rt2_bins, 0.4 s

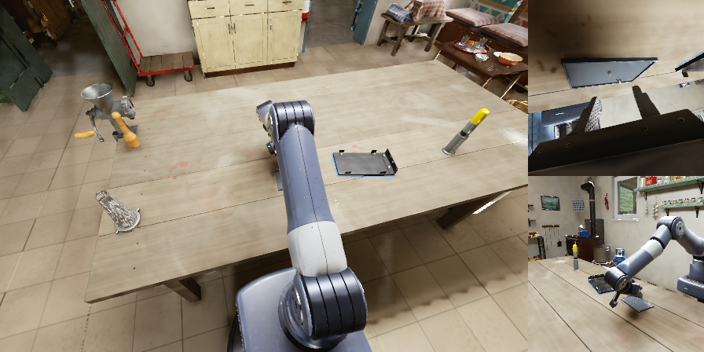R 522 -114 57, -74 -27 -61, 34 -94 0, 56. Base. Camera 15 134 689, 60 -16 -78, -25 -97 0

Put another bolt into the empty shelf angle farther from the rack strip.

0 126 128 108 128 128 128 205 128 128 128
